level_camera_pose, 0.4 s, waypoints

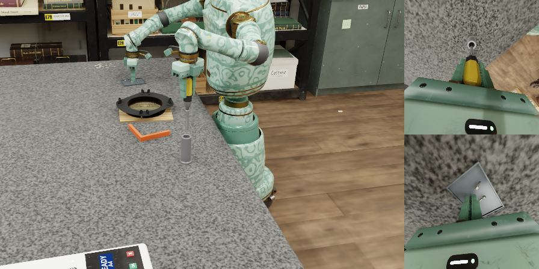R -322 960 2381, -1 100 0, 2 0 -100, 3. L -26 691 1600, 1 100 0, 72 0 69, 29. Base. Camera 975, 2 47 88, 100 -4 0
R420740845499600500502500400003 L494673650501600500572500569029 B500500500

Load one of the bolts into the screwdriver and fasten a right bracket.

R420738845499600500502500400000 L493672651501600499572500569019
